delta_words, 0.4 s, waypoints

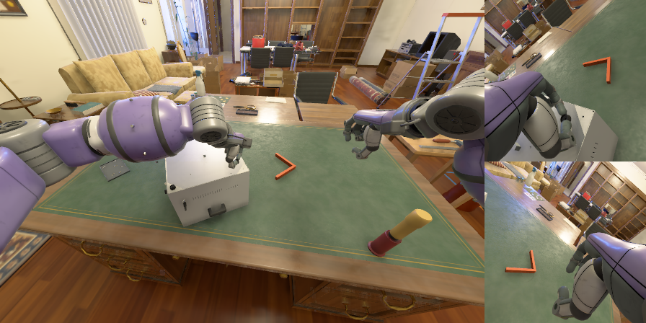R 280 249 339, 3 98 20, -3 -20 98, 15, tips 17 26 106, 17 68 108, 7 43 74, -10 40 66. L -20 344 386, 0 100 0, -31 0 -95, 4, tips 18 -33 106, 19 -59 108, 7 -45 64, -10 -42 57. Base. Head 8 41. Camera 562, 0 66 75, 100 0 0

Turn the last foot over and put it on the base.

R open 1t500500500i500500500m500500500r500500499 L right 17 down 15 tipaway 0 close 4t500498498i501504497m500500500r500501500 B500500500
